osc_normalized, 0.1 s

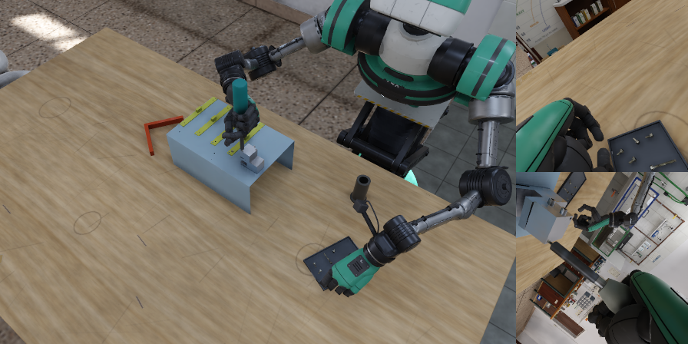R 656 -197 296, 98 16 -12, -18 97 -15, 0, tips 16 49 121, 24 46 124, 5 37 119, -10 39 73, -22 37 71. L 688 145 46, -7 -21 -97, -95 30 0, 3, tips 18 -34 106, 18 -60 108, 6 -44 74, -10 -40 66, -22 -39 59. Base. Camera 1146 260 1013, -50 -38 -78, -60 80 -1

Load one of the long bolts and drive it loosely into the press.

[-0.001, 0.000, 0.011, 0.000, 0.000, 0.000, 1.00, 0.000, 0.000, 0.000, 0.000, 0.000, 0.000, 0.000, 0.000, 0.000, 0.000, 0.000, 0.000, 0.000, 0.000, 0.000, 0.000, 0.000, 0.000, 0.000, 0.000, 0.000, 0.95, 0.000, 0.000, 0.000, 0.000, 0.000, 0.000, 0.000, 0.000, 0.000, 0.000, 0.000, 0.000, 0.000, 0.000, 0.000, 0.000, 0.000, 0.000]
